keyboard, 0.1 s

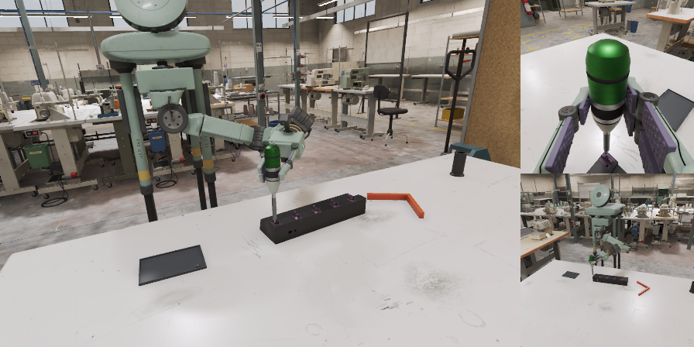R 17 233 650, -36 31 -88, -93 -1 37, 37. Base. Camera 429, -2 34 94, 100 6 0

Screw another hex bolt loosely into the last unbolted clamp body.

> f2 x16
